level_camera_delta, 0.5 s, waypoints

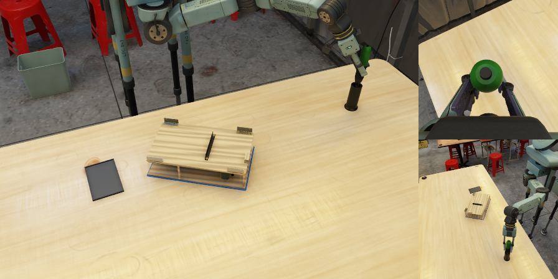R 500 781 1181, 55 83 -7, -16 2 -99, 30. Base. Camera 1713, -2 68 73, 100 3 0

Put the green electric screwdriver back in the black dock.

R499522500500500500472
